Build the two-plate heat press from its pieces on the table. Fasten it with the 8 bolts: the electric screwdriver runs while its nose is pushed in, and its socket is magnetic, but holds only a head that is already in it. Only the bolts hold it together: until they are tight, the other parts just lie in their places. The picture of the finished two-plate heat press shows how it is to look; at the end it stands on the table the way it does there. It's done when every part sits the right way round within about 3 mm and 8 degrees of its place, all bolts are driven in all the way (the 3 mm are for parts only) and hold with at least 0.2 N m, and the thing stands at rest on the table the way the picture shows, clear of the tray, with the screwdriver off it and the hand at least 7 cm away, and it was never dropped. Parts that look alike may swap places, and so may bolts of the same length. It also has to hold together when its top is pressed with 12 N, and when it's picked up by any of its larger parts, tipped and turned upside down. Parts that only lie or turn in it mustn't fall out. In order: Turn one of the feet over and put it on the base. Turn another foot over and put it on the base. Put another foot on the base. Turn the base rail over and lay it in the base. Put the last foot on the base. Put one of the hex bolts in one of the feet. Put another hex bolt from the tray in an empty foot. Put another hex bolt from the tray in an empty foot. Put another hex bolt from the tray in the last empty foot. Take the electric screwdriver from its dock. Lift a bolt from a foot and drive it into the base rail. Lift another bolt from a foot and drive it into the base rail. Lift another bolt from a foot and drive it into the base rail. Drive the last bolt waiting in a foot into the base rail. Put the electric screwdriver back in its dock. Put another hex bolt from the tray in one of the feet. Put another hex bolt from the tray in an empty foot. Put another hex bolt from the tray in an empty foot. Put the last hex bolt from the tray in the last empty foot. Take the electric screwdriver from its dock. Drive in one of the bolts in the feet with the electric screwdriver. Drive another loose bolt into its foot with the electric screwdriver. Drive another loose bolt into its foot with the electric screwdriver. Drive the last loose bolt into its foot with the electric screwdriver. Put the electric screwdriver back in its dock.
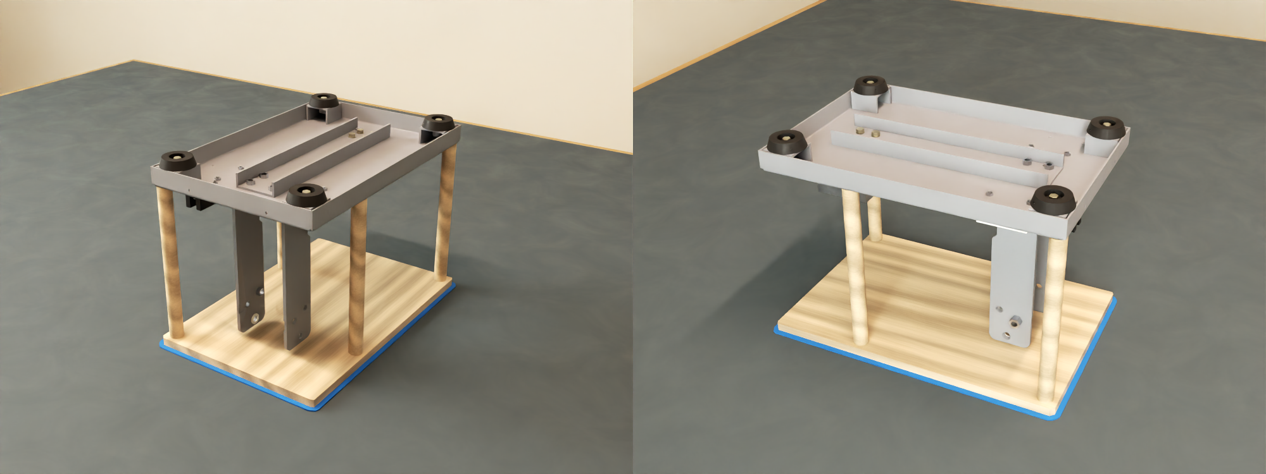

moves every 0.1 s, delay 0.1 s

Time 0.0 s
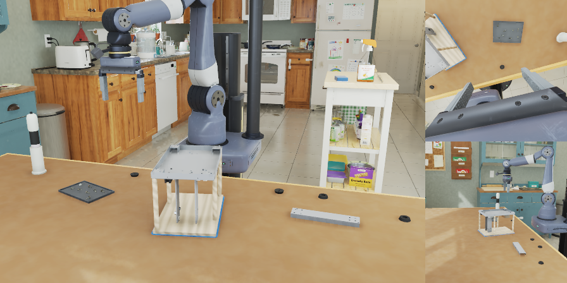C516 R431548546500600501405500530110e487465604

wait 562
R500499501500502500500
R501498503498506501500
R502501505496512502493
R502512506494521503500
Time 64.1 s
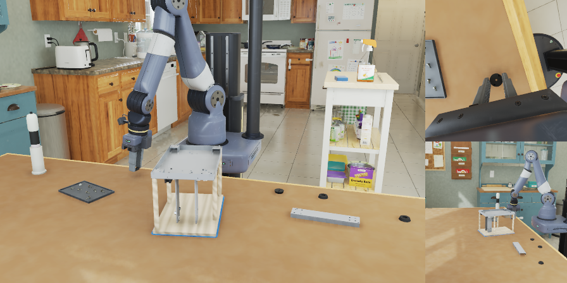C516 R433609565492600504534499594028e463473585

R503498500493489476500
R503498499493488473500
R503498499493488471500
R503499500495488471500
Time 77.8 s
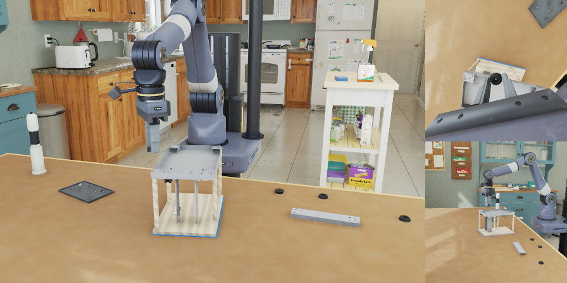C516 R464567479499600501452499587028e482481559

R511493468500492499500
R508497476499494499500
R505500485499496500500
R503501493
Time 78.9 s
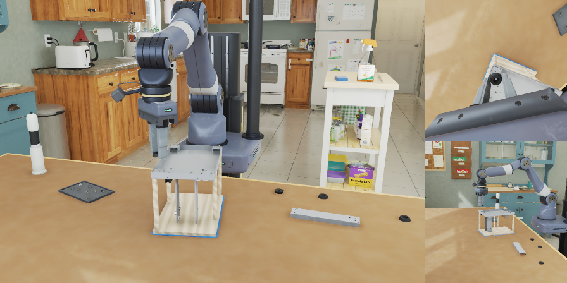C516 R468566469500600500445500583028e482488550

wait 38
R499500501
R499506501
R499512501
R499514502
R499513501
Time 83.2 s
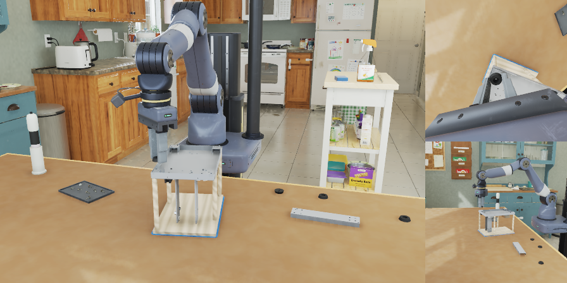C516 R467571469500600500445499583028e482488549

R499510501
R500507501
R500504501
R500502501
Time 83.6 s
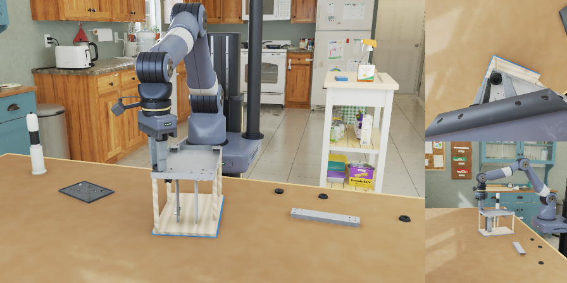C516 R467575469500600500445500583028e482489548

R500501501
R501500502
hold
R500499502
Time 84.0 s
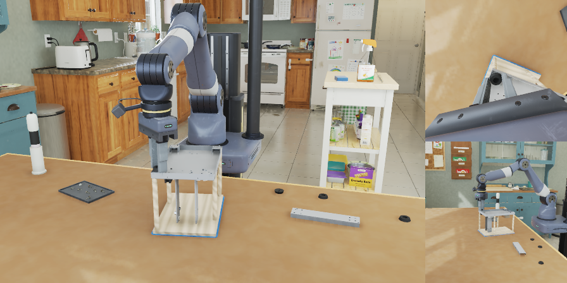C516 R467575469500600500445500583028e482489548

R499499501
hold
R500500500
hold
R500500501
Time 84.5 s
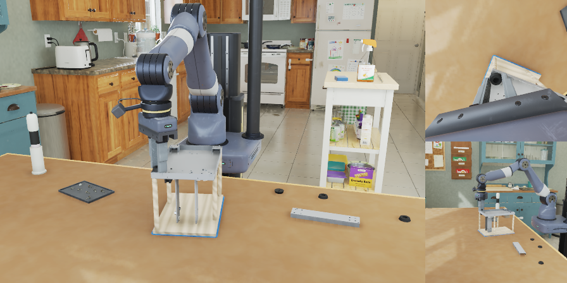C516 R467575469500600501445499583028e482490548

R500501501
hold
hold
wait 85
R500500501500499500514
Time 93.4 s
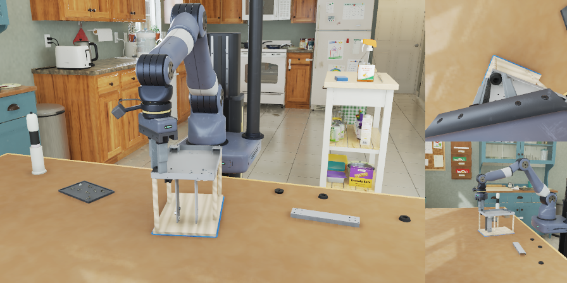C516 R467576469500600500445500583028e482490548

R500500501500499500509
hold
hold
R501496501
R501485502
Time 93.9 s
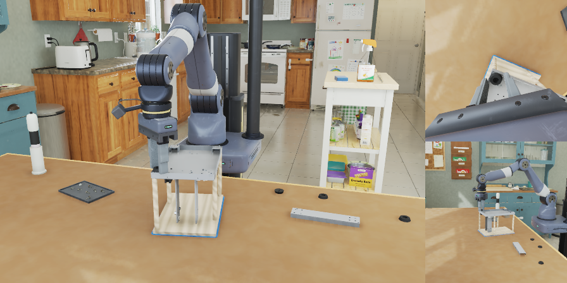C516 R467576469500600501444499583037e482489548

R506477506499497500500
R520482516497487502504
R532490525496476504503
R536494528495469505500
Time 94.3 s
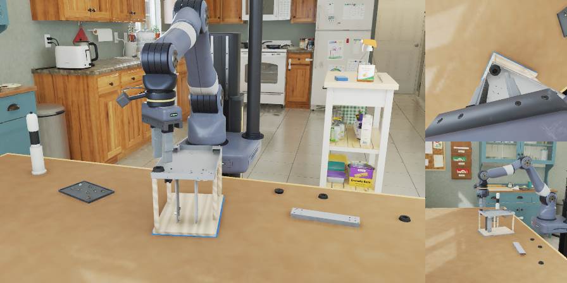C516 R473569473498600498433501575041e487482557

R535497526494467505500
R534498525493467504500
R534498524492467503503
R532498523492467502500
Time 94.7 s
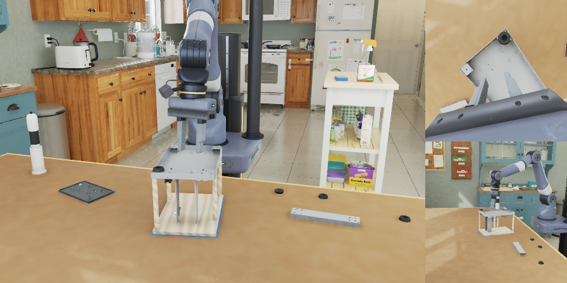C516 R489568484495599486406500534040e493473571

R532499522492466501500
R532499522493467500500
R533499522493467499503
R534499523492467498500
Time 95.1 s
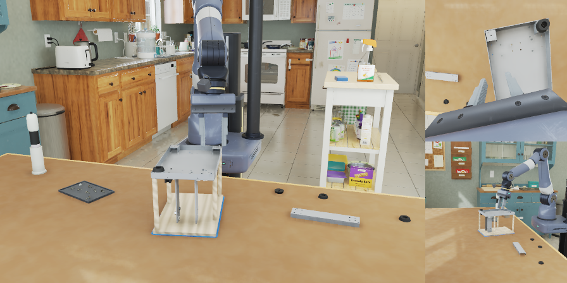C516 R503567494504596474401500484046e495468584

R535499523492466497500
R536498524493467496500
R537499526494467495503
R539500528495466494500
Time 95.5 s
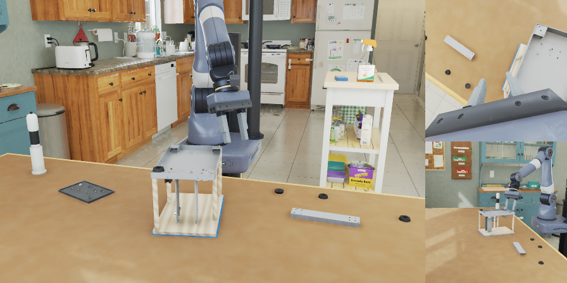C516 R521567506526592470425499433049e496466593

R540503529496467493500
R542508531497469493500
R541516531497474494500
R538526529499485496500
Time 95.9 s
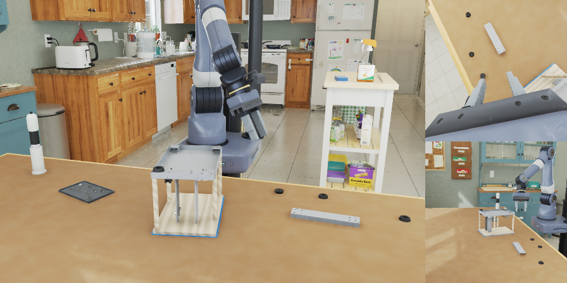C516 R539571518545587481462500408049e497466593

R531536524500495498505
R522543517
R514547512
R507544506501501500497
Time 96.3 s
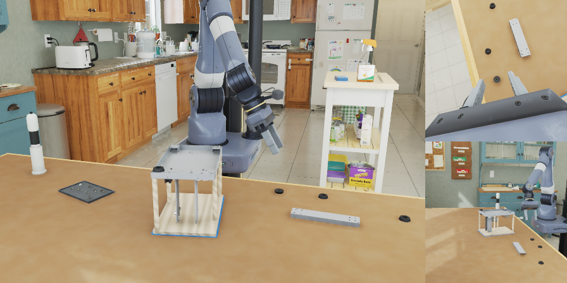C516 R549586526547587483466500406054e504469583

R502539503
R500529501
R499521501
R499512501
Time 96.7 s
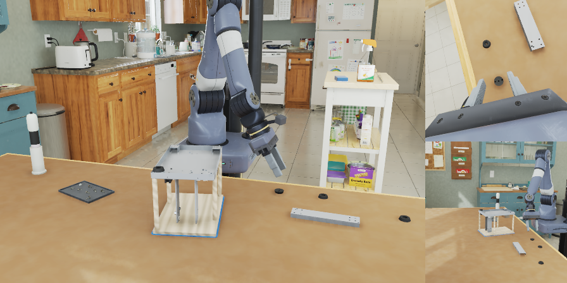C516 R551601527547587483465501406051e509475570

R499505501
hold
hold
hold
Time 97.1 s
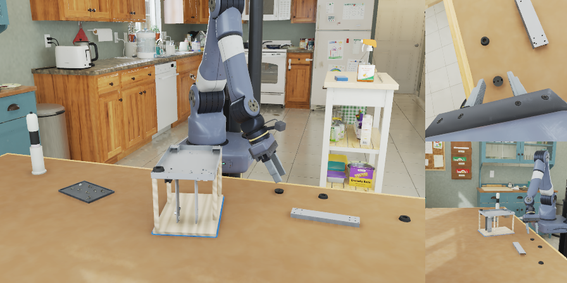C516 R551604527547587483465501406051e510476569

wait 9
R500500500500500500492
R499504501
R499512501500499500491
R498517502
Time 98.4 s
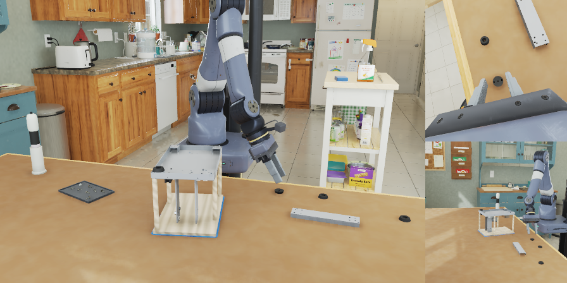C516 R551606527547587483466501406039e511477567

R498519502499500500500
R499515502
R500509501
R499505501
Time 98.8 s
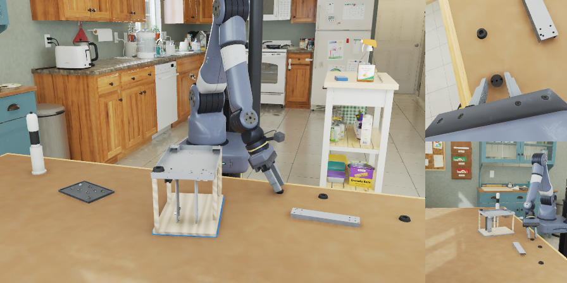C516 R551613527547587483466500406039e513481561

R499503501
R499502501
R500501500
R500501500500500499500
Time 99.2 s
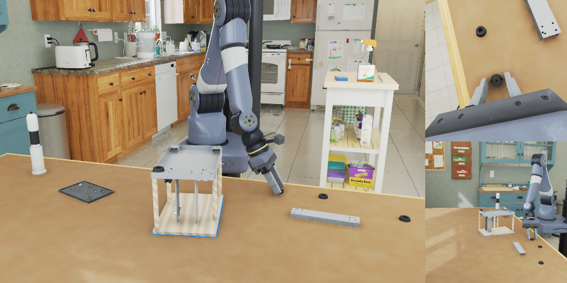C516 R551614527547586483466500406039e514482560

hold
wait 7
R499499501
R498499501
R497499501500500500497
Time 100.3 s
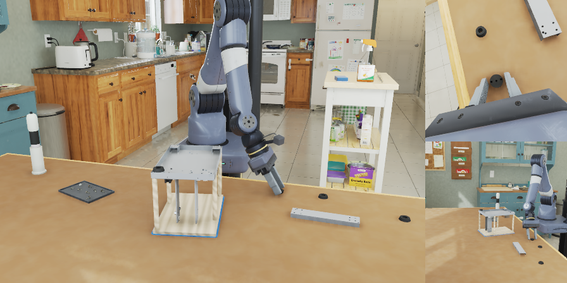C516 R550614527548586483466500406039e513482559

hold
hold
R499500501500500500497
hold
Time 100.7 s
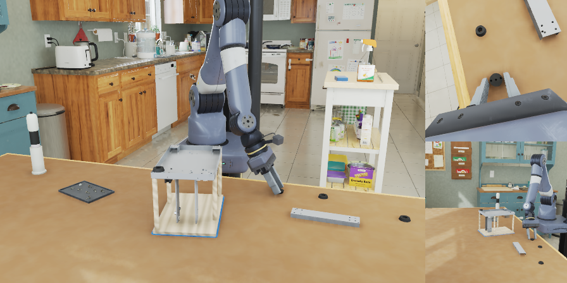C516 R550614527548586483466500406033e513482559

R499499501500500500497
hold
R500499500500500500497
hold
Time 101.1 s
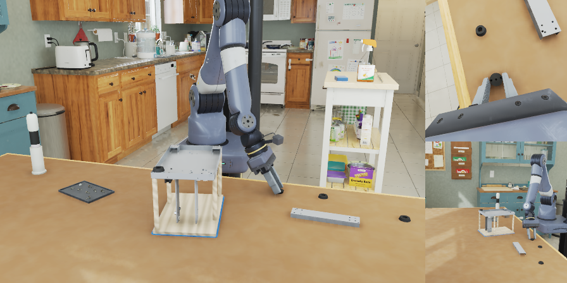C516 R550614528548586483466500406028e513482560

hold
R499499501
R499496502502498504500
R500492502504496509500
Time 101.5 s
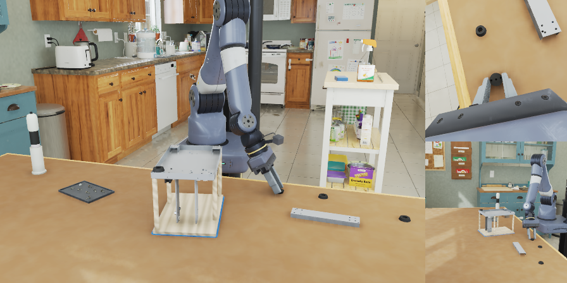C516 R550614528546588485467501406028e513481561

R500490500504495511500
R498492499503495513500
R498495500503494514500
R498496500504494514500
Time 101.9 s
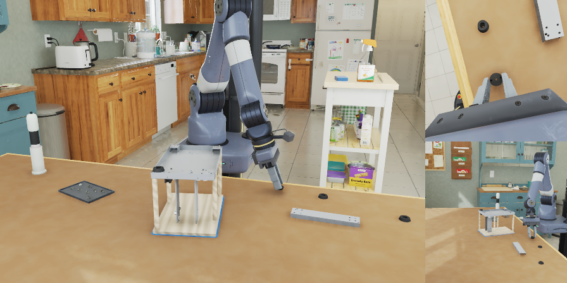C516 R550610528529595493475500403028e515479566

R497497500504493517500
R497497501504491522500
R497497501504489527500
R496497499503488529500
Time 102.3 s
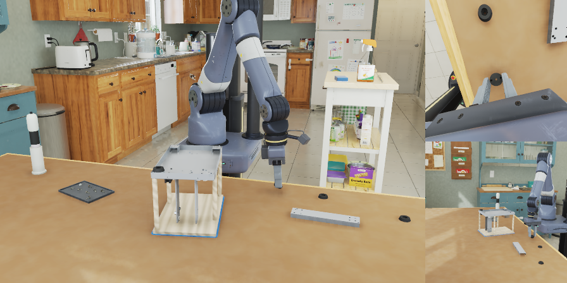C516 R549609528493600501490500400028e522480567

R496497499502488530500
R496498500501488529500
R496499500499488528500
R496500499498488528500
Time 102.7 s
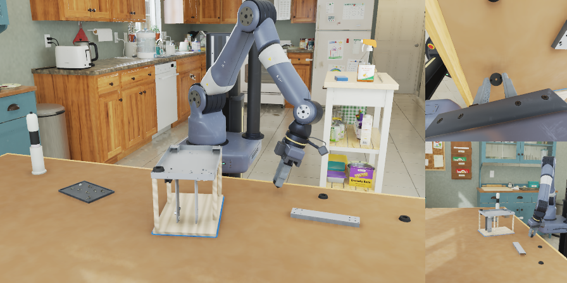C516 R547608527452587496508500400028e536488566

R497501500497488529500
R497502500495488528500
R497503500494488528500
R496504499493488527500
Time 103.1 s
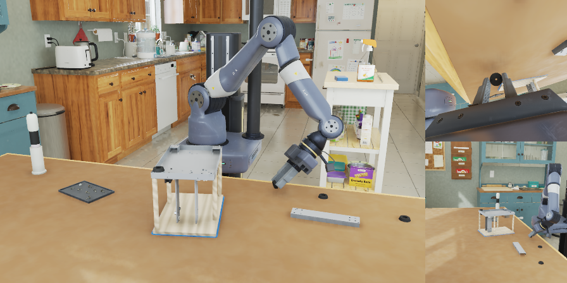C516 R546609527425564482523500403028e552501566

R497506500494490523500
R498507500496494513500
R499507500498498505500
R499505500
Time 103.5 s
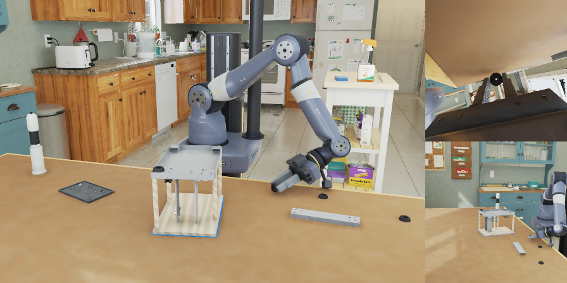C516 R546612526415544470533500406028e561512566

R499504501500500501500
R500502501
R501501501
R502501501
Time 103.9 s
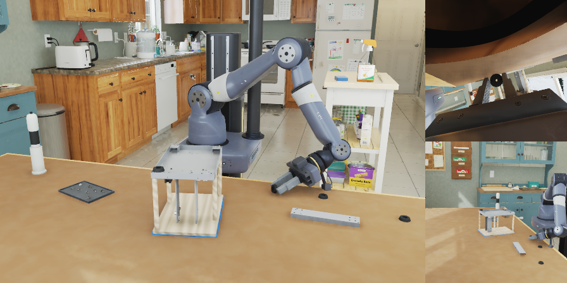C516 R546613526415543470533500406028e561513566

R502501501
R502501501
R502501501501499495500
R502501502505499485500
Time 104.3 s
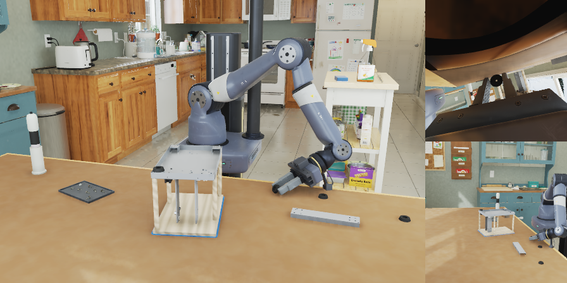C516 R547613527416545470533500406028e561513567

R501500502509500476500
R501501501510501472500
R502501501510500471500
R502501501510500470500
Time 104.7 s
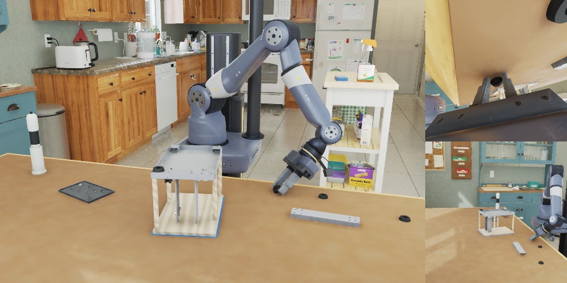C516 R548614527440577479533500406028e548496567

R502502501511500470500
R501502502511500470500
R501502502510500471500
R501502501510500473500
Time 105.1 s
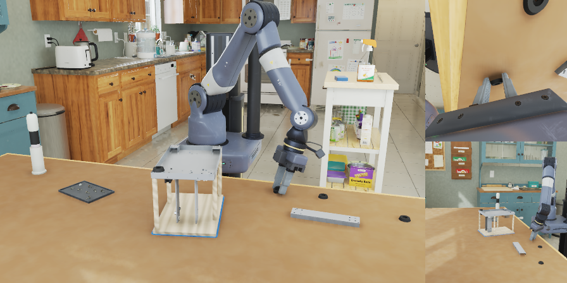C516 R549615528480598493534500406028e531485566

R501501500508500479511
R500500500504500489500
R500500501501500497500
hold
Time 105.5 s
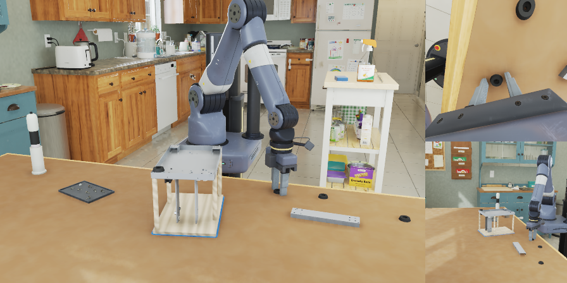C516 R550615528500600501534501406039e525484563

hold
R499499500
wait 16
R499500501500500500503
hold
R499500500499498500500
R498501500499497500500
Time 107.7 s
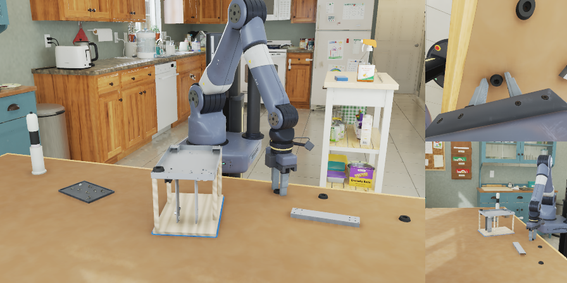C516 R550616528499600500535500406039e525484563

R497501500500497500503
R498501500500499500496
R498501500500500500460
R498501500500500500462
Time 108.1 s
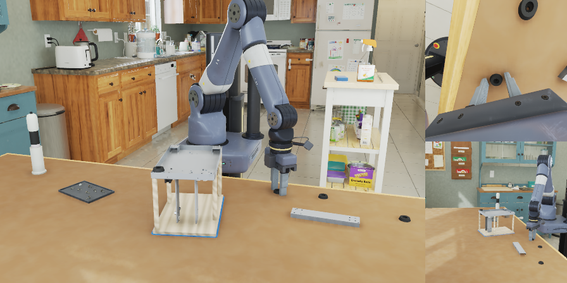C516 R549616528500600500537500407030e525484563

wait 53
R499501501
hold
hold
hold
hold
hold
hold
hold
hold
hold
hold
hold
hold
hold
hold
hold
hold
hold
hold
hold
hold
hold
hold
hold
hold
hold
hold
hold
hold
hold
hold
hold
hold
hold
hold
hold
hold
hold
hold
hold
hold
hold
hold
hold
hold
R499498501
R499487501
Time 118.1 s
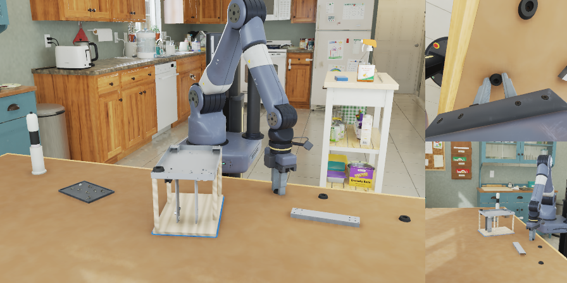C516 R549615528500600500537500407028e525484563

R499474500500499500500
R499461500
R496456497500498500500
R489456488500497500500
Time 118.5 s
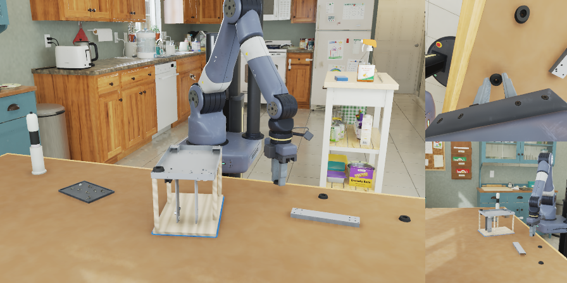C516 R549603528500600500538500408028e518476572

R481460479500497500500
R476467472500497500500
R472473468500497500500
R470478466500497501500
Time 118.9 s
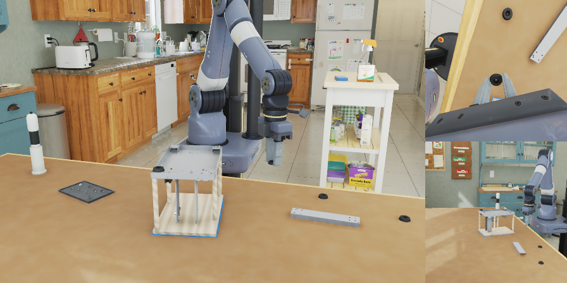C516 R540587518500600500543500409028e510473575

R469481464500497501500
R469483464500497500500
R469483464500496500500
R468483465500496500500
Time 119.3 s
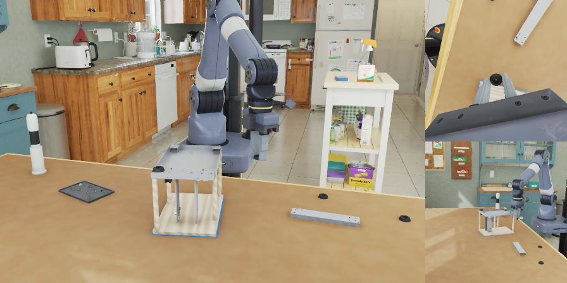C516 R526578500500600501548501412028e505475569

R468484465500497500500
R468484464499497500500
R467484463499497501500
R468485463500497501500
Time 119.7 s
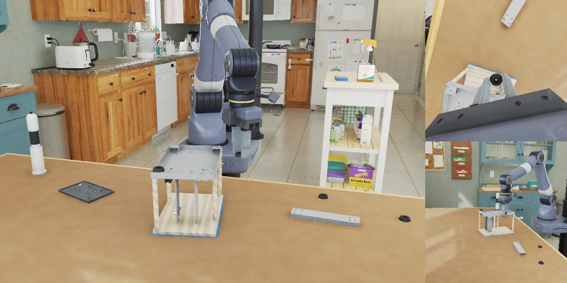C516 R514572486500600501551501414028e500479561

R470486465500497500500
R473488469499498500500
R477491475499498500500
R483496482
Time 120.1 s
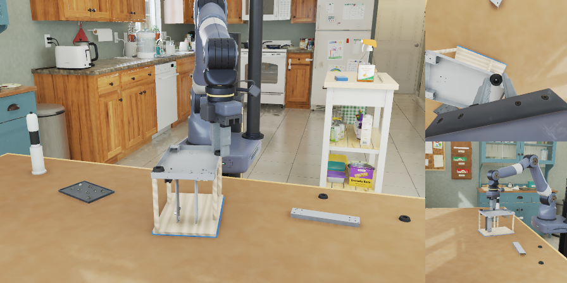C516 R501566472500600501554501416028e496485552

R488499488
R494500494
R497500498
hold
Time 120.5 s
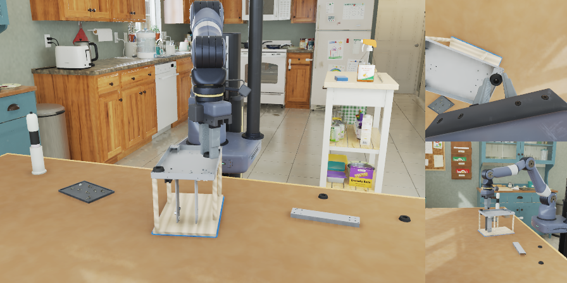C516 R497566467500600501555501417028e495488549

hold
hold
hold
R500499501
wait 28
R499504501
R499511500
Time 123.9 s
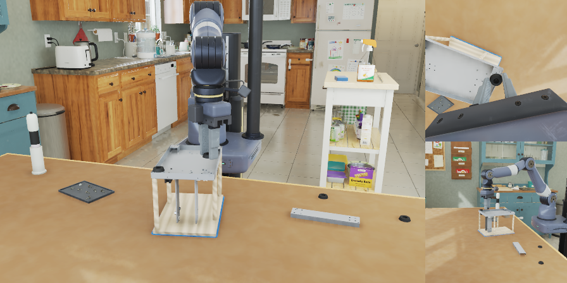C516 R497566466500600500555501417028e495488548

R499515500
R500514501
R500511502
R500508502
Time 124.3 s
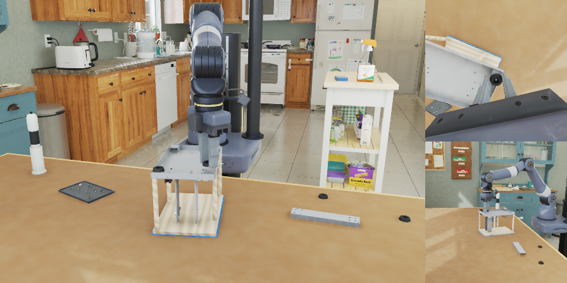C516 R497572466500600501555501417028e495489547

R499505501
R499503500
R500501501
hold
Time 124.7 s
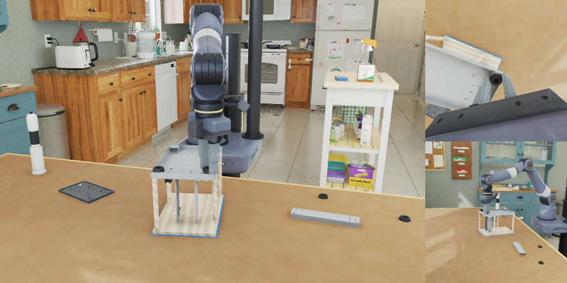C516 R497575466500600501555501417028e495490546

R500500502
R499500503
hold
R498499501
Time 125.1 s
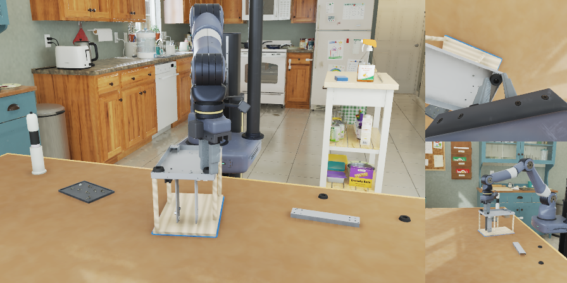C516 R497575466500600500555500417028e495490547

R499499500
hold
R500500500
R499501501
